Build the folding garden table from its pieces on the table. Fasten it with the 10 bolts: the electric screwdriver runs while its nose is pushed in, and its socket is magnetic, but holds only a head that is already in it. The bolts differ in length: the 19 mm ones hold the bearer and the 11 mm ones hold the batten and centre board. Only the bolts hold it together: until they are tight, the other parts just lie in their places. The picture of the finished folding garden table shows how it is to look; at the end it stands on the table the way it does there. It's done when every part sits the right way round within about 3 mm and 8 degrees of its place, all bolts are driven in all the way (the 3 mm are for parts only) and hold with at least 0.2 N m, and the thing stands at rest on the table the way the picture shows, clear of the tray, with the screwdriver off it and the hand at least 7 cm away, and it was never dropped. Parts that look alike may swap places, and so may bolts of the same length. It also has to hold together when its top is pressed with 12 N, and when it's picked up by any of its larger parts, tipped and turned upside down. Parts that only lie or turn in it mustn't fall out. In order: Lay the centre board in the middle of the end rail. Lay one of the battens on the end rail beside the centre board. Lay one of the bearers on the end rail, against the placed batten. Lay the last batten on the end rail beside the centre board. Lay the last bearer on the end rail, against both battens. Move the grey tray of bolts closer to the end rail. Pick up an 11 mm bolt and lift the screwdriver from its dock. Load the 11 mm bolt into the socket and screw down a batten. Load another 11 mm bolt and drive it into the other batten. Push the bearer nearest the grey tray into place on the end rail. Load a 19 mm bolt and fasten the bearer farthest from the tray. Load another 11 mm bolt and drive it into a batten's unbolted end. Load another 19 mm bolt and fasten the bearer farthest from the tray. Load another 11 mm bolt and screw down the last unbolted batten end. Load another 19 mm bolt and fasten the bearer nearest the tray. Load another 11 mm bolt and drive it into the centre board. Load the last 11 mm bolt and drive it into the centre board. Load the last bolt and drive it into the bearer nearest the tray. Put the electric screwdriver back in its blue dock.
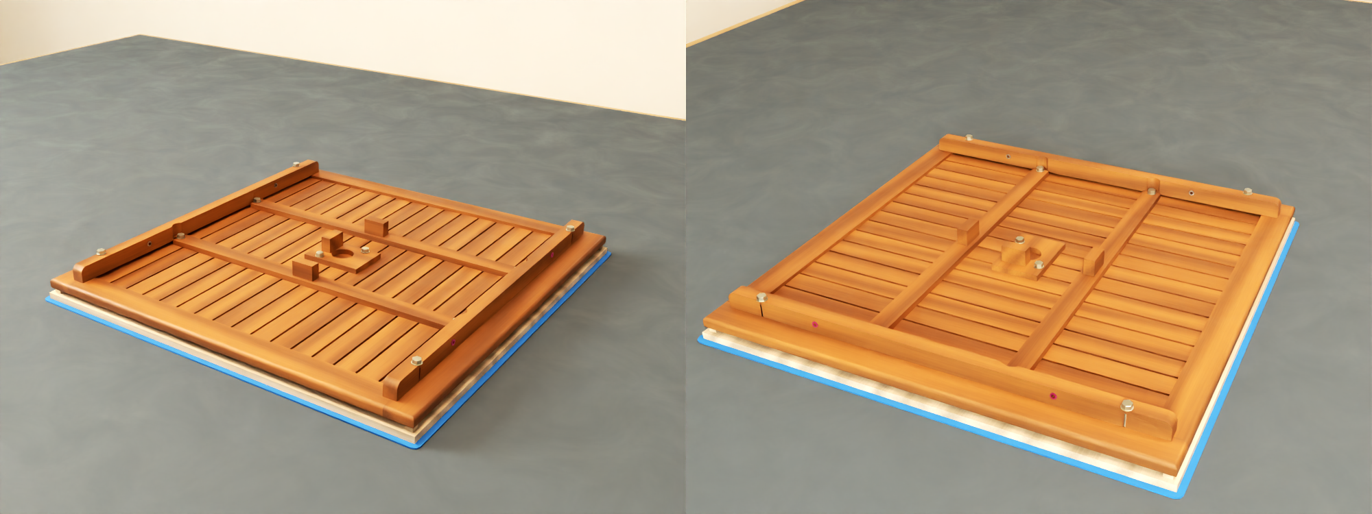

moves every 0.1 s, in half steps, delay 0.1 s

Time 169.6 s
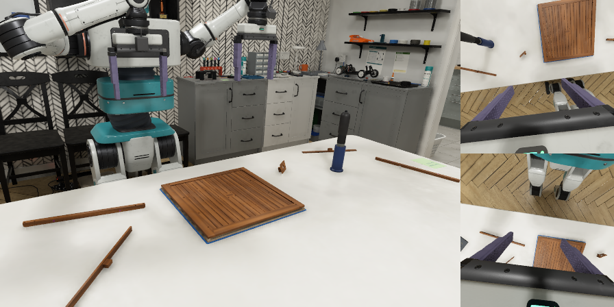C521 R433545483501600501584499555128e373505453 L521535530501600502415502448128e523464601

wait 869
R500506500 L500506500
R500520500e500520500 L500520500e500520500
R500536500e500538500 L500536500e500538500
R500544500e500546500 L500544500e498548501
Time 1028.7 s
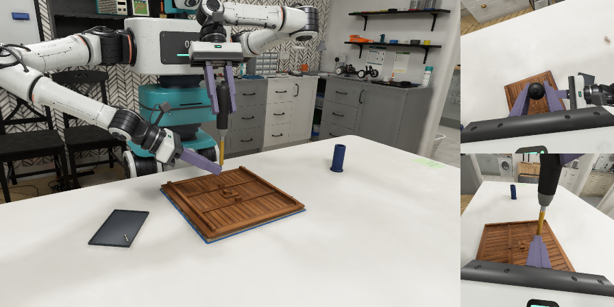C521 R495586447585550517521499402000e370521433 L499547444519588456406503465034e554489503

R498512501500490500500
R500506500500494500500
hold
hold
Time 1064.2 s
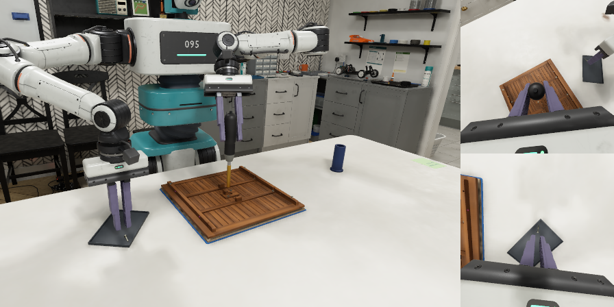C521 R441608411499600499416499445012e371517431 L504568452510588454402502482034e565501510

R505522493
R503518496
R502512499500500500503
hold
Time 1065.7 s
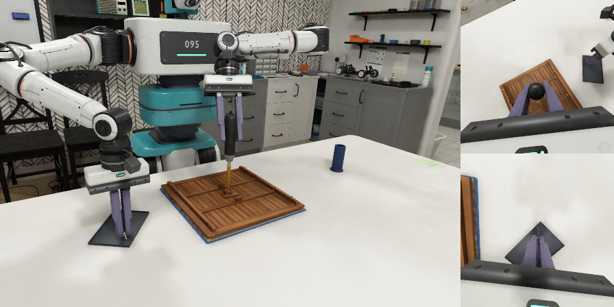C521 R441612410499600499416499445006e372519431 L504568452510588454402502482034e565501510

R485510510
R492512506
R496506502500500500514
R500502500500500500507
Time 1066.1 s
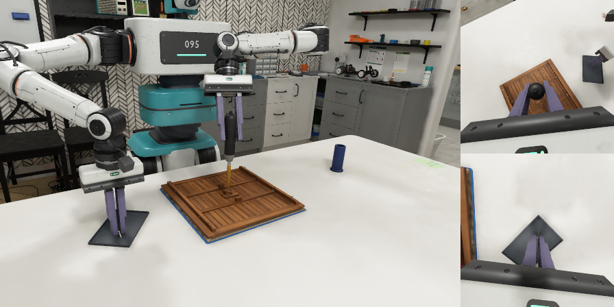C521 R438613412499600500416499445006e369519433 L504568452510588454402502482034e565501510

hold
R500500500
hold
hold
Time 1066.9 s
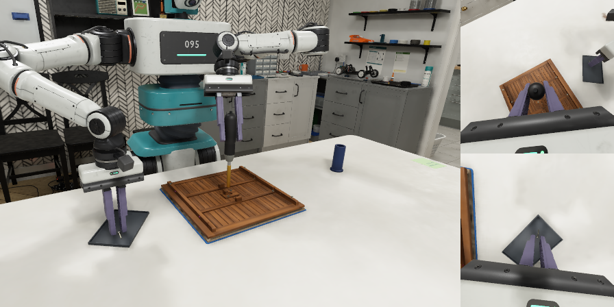C521 R438611412499600500416499445013e369518433 L504568452510588454402502482034e565501510

R502472499
R502484499
hold
hold
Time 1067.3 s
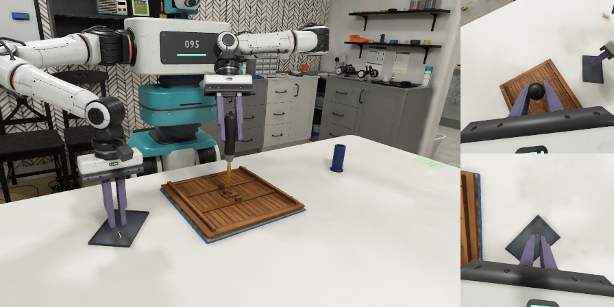C521 R438607412499600500416499445013e368517433 L504568452510588454402502482034e565501510

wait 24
R500498500500496500500
R500498500500488500500
R502494499500474500500e502490499
R504492498500460500500
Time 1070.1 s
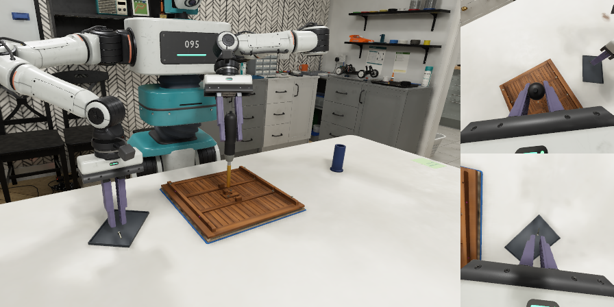C521 R438606412499600499419499442013e368517433 L504568452510588454402502482034e565501510

R503492496500446500500
R502492495500434500500
R503488492500430500500
R502490495500428500500
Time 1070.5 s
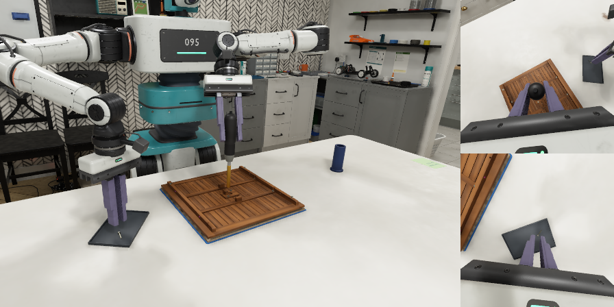C521 R438604411499600499454499411013e369515433 L504568452510588454402502482034e565500510

R504492495500426500500
R504492494500428500500
R504492494500428500500e503490496
R503494496500428500500
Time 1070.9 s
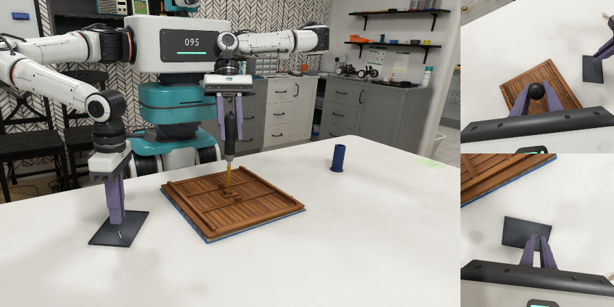C521 R437602410500600499508499400013e369515432 L504568452510588454402502482034e565500510

R503494496500428500500
R504494494502426499500
R504496494500426500500
R504498495500428500500
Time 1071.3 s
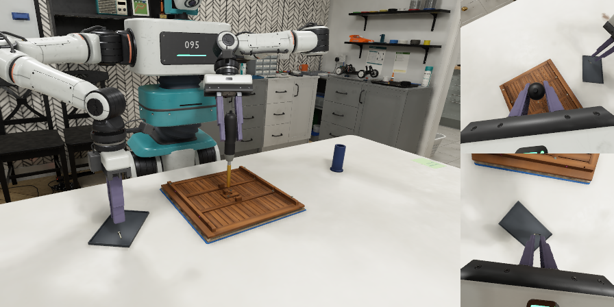C521 R437601409501600499554499416013e370514432 L504567452510588454402502482034e565501511

R504498495500428500500
R504496494500428500500e507492496
R502496495500428500500
R504498494500428500500
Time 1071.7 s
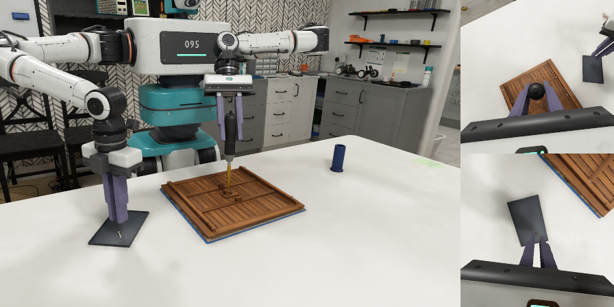C521 R437600406501600500593499464013e371513431 L504568452510588454402502482034e565501510

R504500494500428500500
R504500495500426500500
R503504496500430500500
R503510496500436500500
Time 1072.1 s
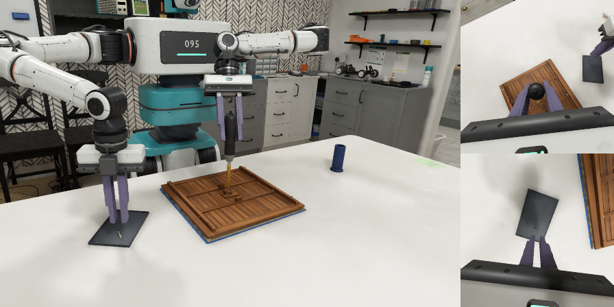C521 R438601404501600501598499519013e372513431 L504568452510588454402502482034e565501510

R502516495498446501500
R502520495498462501500
R501520497500476500500e507500496
R500518500
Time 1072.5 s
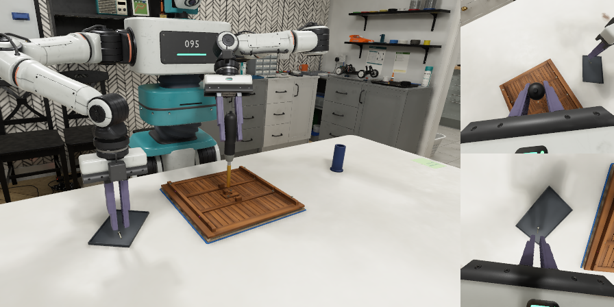C521 R439604402501600501586499550013e373514430 L504568452510588454402502482034e565501510

R498512501500498500500
R498506501
hold
hold
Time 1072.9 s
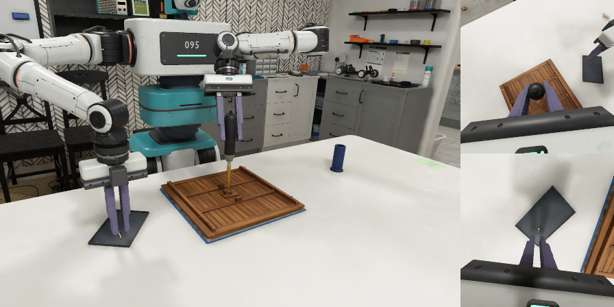C521 R439607402501600501584499555013e374515430 L504568452510588454402502482034e565501511

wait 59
R498502501500500500496
R497506504500502500500
R496512506500504500500
R496518509500506500500
R494522510500506500500
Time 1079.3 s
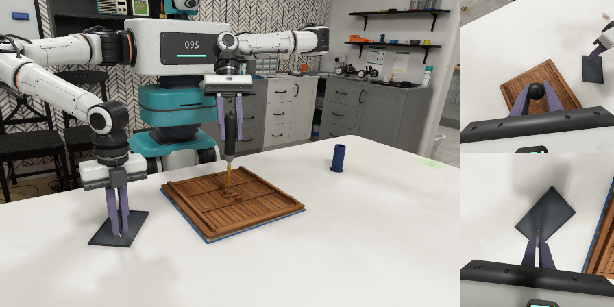C521 R438608403501600501585499553008e374515430 L504568452510588454402502482034e565501510

R496522506499504498500
R499518503
R498512501500502500500
R500506500
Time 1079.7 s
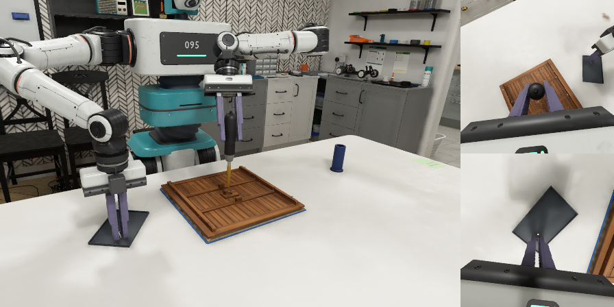C521 R437613404501600501586499551008e373517430 L504568452510588454402502482034e565501510

hold
hold
R500504500500500500492
hold
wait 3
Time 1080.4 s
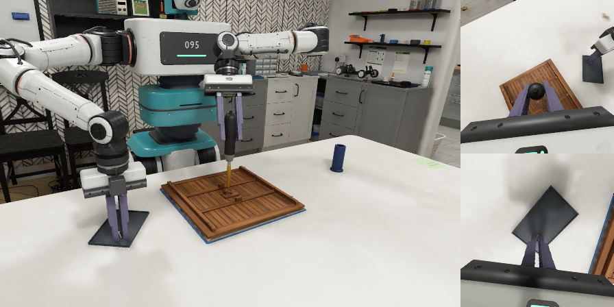C521 R437613404501600501587499550008e374517430 L504568452510588454402502482034e565501510

hold
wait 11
R500502500
R500498500
R501492502
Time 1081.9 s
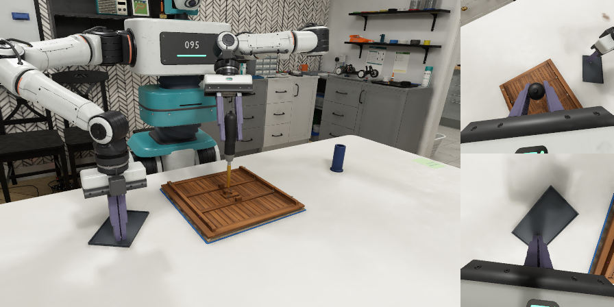C521 R437613404501600501587499550001e374517430 L504568452510588454402502482034e565501510

R504480503501502497500
R507470505504506494500
R517470511510516488500
R528472519515528481500
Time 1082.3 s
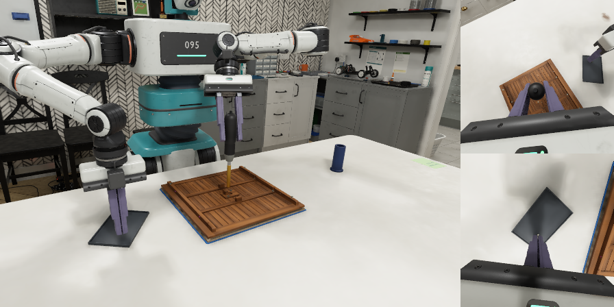C521 R438608405504600503588495546001e372516431 L504568452510588454402502482034e565501510

R537474528522538473500
R544478538529546465500
R550482540535550464500
R551482539541550466500
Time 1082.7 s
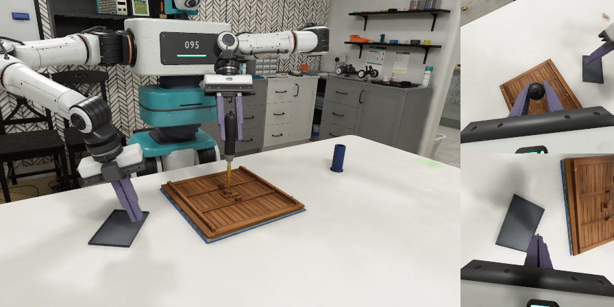C521 R447604413529594516594469514001e366516434 L504568452510588454402502482034e565501511

R552482541544548468500
R550480540547546469500
R549476538552544471500
R549476538555540472500e493518508
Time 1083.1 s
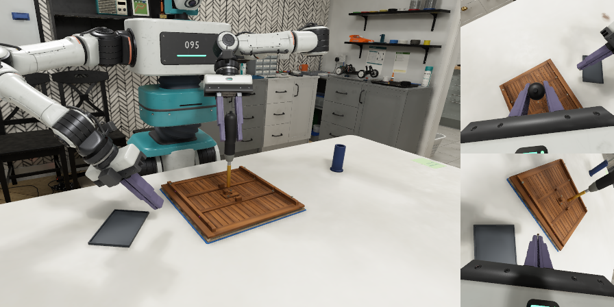C521 R459600423558576530581452466001e362520437 L504568452510588454402502482034e565501511

R548478536559536474500
R548476536561532475500
R546476537564528476500
R545476535565524478500
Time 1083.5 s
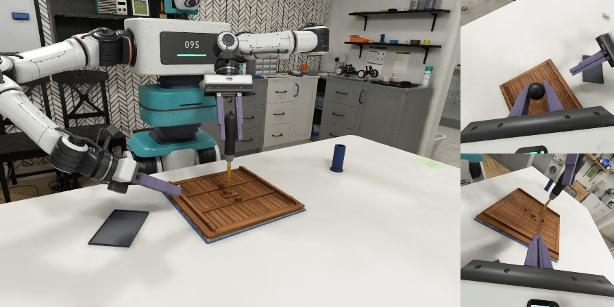C521 R470594432579546540558464427001e361526439 L504568452510588454402502482034e565501511

R540476529560518481500
R532480524553512484500
R524486517538508487500
R515490512525506492500
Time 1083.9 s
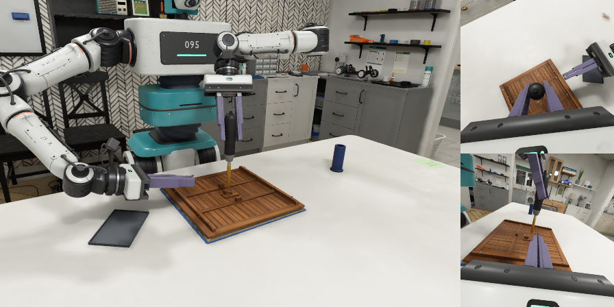C521 R478589438589517543545493411001e365536439 L504568452510588454402502482034e565501510

R507494505
R503498501
R500500500500500500500
hold
hold
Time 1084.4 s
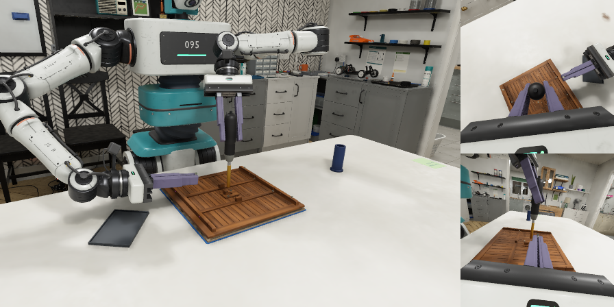C521 R480588439590511542543499410001e366538440 L504568452510588454402502482034e565501510

hold
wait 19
R506502504500498500500 L496488497
R517502507502494499500 L494476492500502500500
R528504510502492499500 L488456486500506500500
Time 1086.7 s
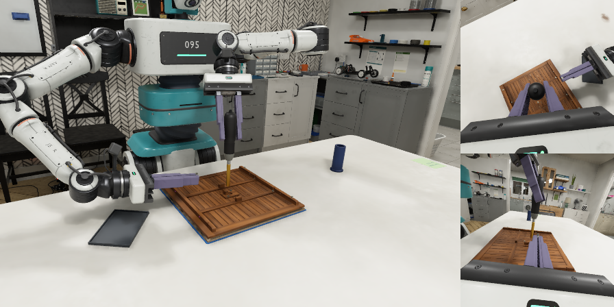C521 R481588440589511543544499410001e367539440 L503566451510588454402502482034e565501510

R538504517501490497500e538512483 L482440478500508500500
R544500520501492497500 L480430474500508500500
R544498520500494500500 L481430472500508500500
R537498519500496500500 L486444478498506501500
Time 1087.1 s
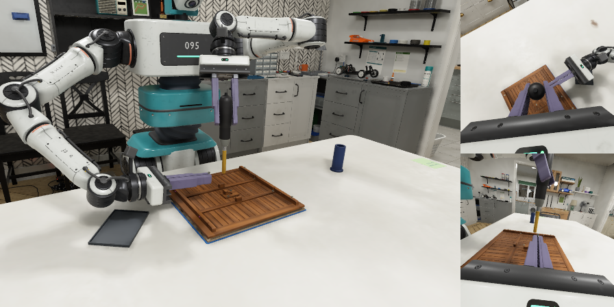C521 R489589443586509550550499413001e375542436 L500553446508589454401502488034e562495509

R531496518 L493462486498504501500
R522496513 L498480492
R513496507 L499492498
R506498504
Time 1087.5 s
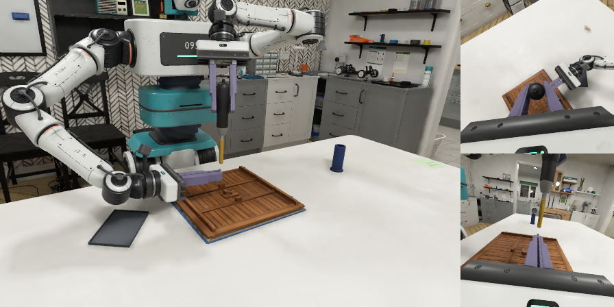C521 R495588447586509551551499414001e379543435 L499546443506588453400502491034e560491508

hold
R500500500
hold
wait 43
R500498500500498500500
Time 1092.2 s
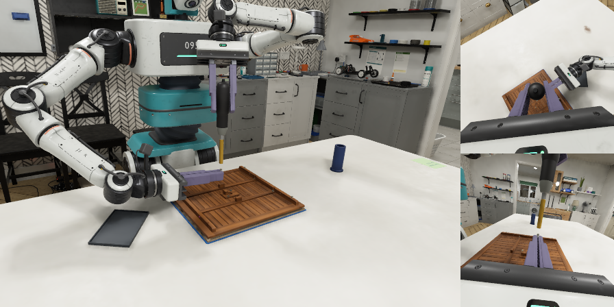C521 R496588447586509551551499414001e379544435 L498546443506588453400502491034e560491508

R498490501500494500500
R499484503500490500500
R499484503500492500500
R501486502500494500500
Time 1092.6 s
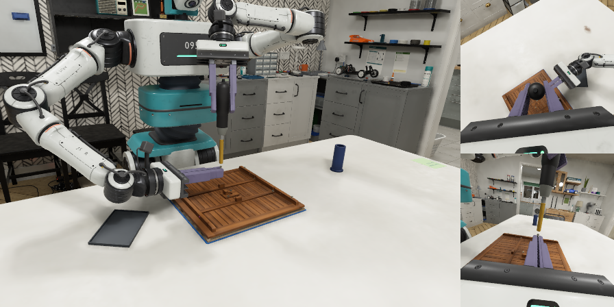C521 R495586447583509555555499417001e381543434 L498546443506588453400502490034e560491508

R500490500
R502494499
R503498501
hold
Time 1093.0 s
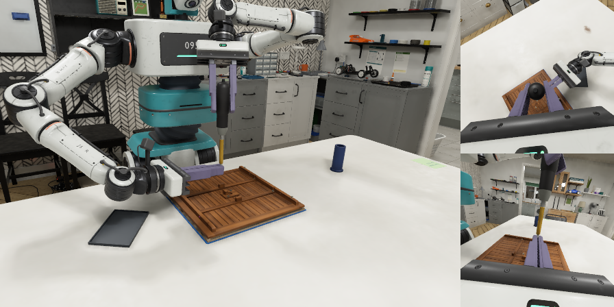C521 R496584447582509556557499418001e381542433 L499546443506588453400502490034e560491508

R499500503
R496498502
R497498499
R501498497500502500500
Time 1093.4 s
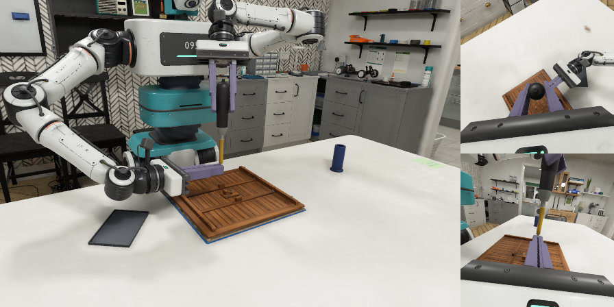C521 R495584447582509556556499417001e381542434 L498546443506588454400502491034e560491508

R501498497500510500500
R502496499500518500500
R500496500500522500500 L498500501
R500496500500522500500
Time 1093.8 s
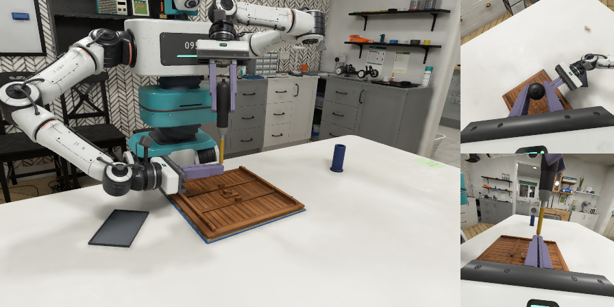C521 R496583447587509548548499413001e377541435 L499546443506588453400502490034e560491508

hold
hold
hold
hold
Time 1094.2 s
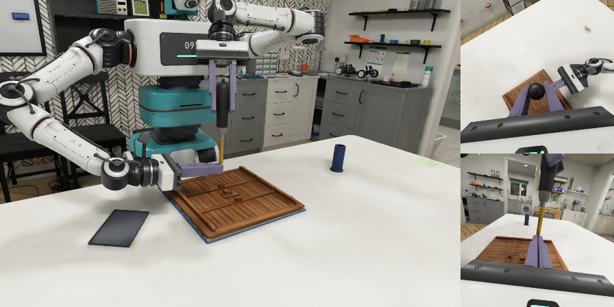C521 R496583447591510541542499409001e373541437 L498546443506588453400502490034e560491508

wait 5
R500498500500502500500
hold
hold
R500500500501500497500
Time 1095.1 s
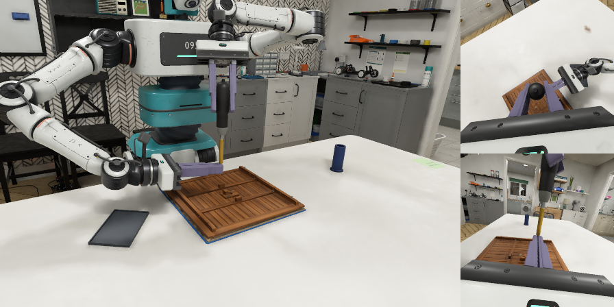C521 R496583447591510541541499409001e372541437 L498546443506588453400502491034e560491508

hold
hold
hold
hold
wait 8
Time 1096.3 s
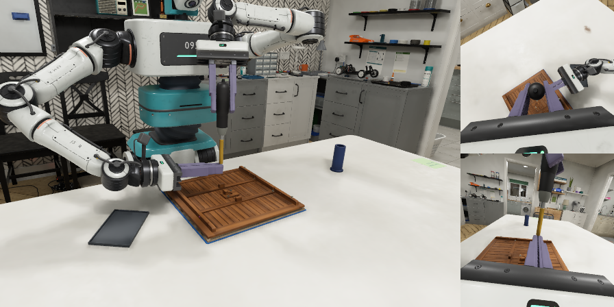C521 R496583447591509541541499409001e372542438 L498546443506588453400502491034e560491508

R501500502500500500514
R501500502500500500513
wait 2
R500502500
hold
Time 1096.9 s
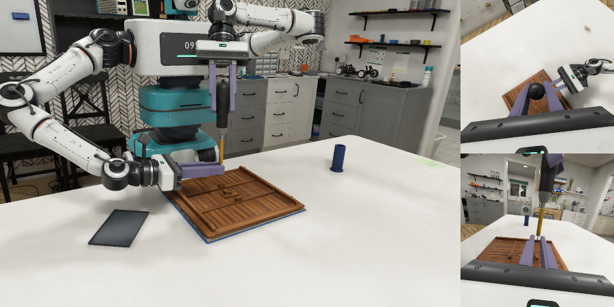C521 R496583447591509541541499409014e373542438 L498546443506588453400502491034e560491508

R496500497
R489500497e497490499
R477500489
R464500482
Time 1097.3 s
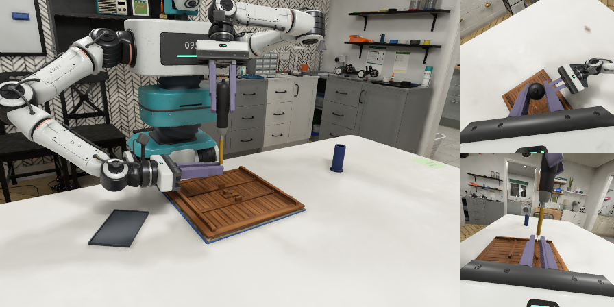C521 R495583447591509541541499409014e372541438 L498546443506588453400502491034e560491508

R446496474 L499500494500502500500
R428490465 L498504483500504500500
R420486462 L493512468500506500500
R425484467 L485522449499508498500
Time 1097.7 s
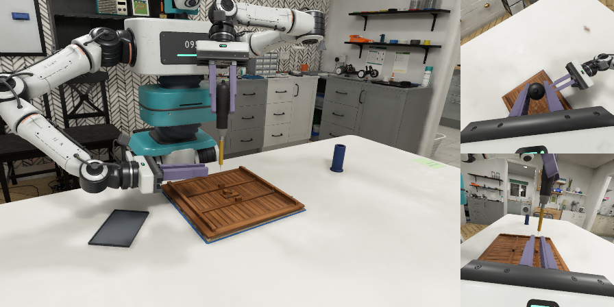C521 R483582441591509541541499409014e365537440 L498547441505588453400502492034e560492507

R442486474 L481530433499510498500
R461490482 L480534421500512500500
R478494489 L481538420498514501500
L484542425498514501500
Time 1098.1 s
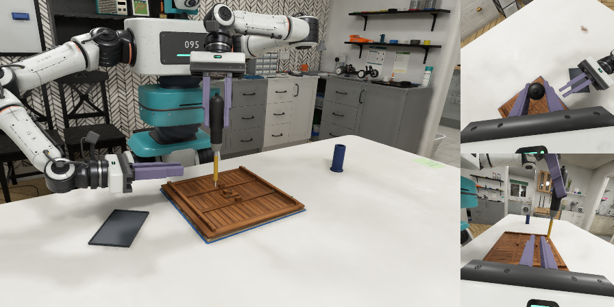C521 R470579435591509541541499409014e359532443 L495553427503589454400503499034e553496501

L488538441498510501500
R501500502 L489534461497506499500
L491526478497504499500
L498518492
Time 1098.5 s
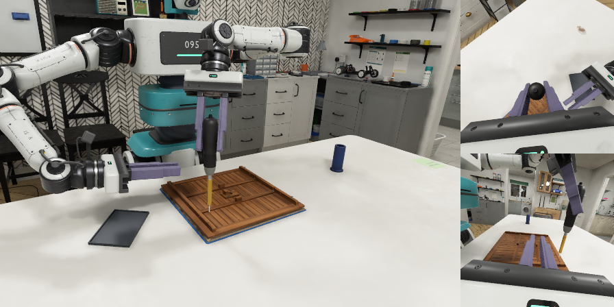C521 R469579434591509541541499409014e359532443 L492563414499588453400502507034e547503495

L500510500
hold
hold
hold
